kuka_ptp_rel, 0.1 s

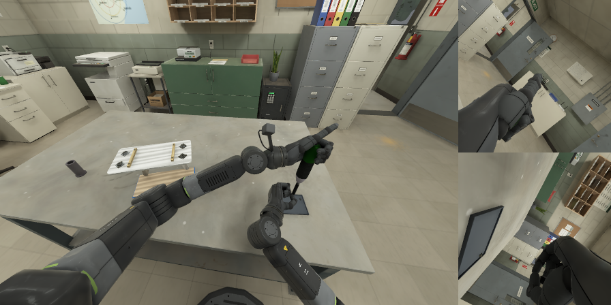R joints 15 12 -46 114 -59 -84 -17, 460 -182 884, 42 -89 -20, 91 42 0, 0, tips 18 41 106, 19 54 107, 6 44 69, -10 41 61, -21 40 55. L joints 60 7 -61 92 88 -19 56, 428 -234 1110, -44 -90 2, -89 44 -11, 0, tips 65 -95 80, 22 -36 69, 5 -37 74, -11 -34 73, -29 -44 76. Torso joints 277. Base. Head 7 38. Camera 105 10 1376, 75 10 -65, 13 -99 -1

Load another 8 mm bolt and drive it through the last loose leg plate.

R: SET_little({little_x -0.6, little_y -0.2, little_z 1.6})
L: PTP_REL {A1 0.30, A2 0.05, A3 0.02, A4 0.24, A5 -0.67, A6 -0.07, A7 1.01}
L: GRIP(0.5)
